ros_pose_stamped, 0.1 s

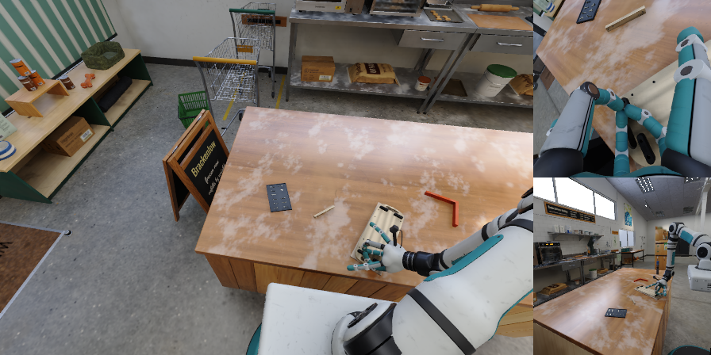R 398 -116 39, 36 67 -64, -30 -57 -77, 5, tips 0 -10 131, 103 -33 137, 7 8 132, -7 8 132, -103 -33 136. Base. Camera 16 196 900, 61 9 -78, 15 -99 0
pose: {position: {x: 0.3975, y: -0.1158, z: 0.0394}, orientation: {x: -0.879, y: 0.220, z: -0.105, w: 0.410}}
gripper: {position: 0.0051}
thumb: {thumb_x: 0.0000, thumb_y: -0.0100, thumb_z: 0.1313}
index: {index_x: 0.1034, index_y: -0.0334, index_z: 0.1367}
middle: {middle_x: 0.0069, middle_y: 0.0083, middle_z: 0.1324}
ring: {ring_x: -0.0070, ring_y: 0.0081, ring_z: 0.1323}
little: {little_x: -0.1033, little_y: -0.0333, little_z: 0.1365}
base: {forward: 0.0000, left: 0.0000, turn_left: 0.000}

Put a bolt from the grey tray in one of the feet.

pose: {position: {x: 0.3973, y: -0.1163, z: 0.0367}, orientation: {x: -0.879, y: 0.220, z: -0.105, w: 0.409}}
gripper: {position: 0.0041}
thumb: {thumb_x: 0.0000, thumb_y: -0.0094, thumb_z: 0.1315}
index: {index_x: 0.1037, index_y: -0.0339, index_z: 0.1365}
middle: {middle_x: 0.0054, middle_y: 0.0083, middle_z: 0.1316}
ring: {ring_x: -0.0060, ring_y: 0.0081, ring_z: 0.1320}
little: {little_x: -0.1030, little_y: -0.0334, little_z: 0.1366}
base: {forward: 0.0000, left: 0.0001, turn_left: 0.000}
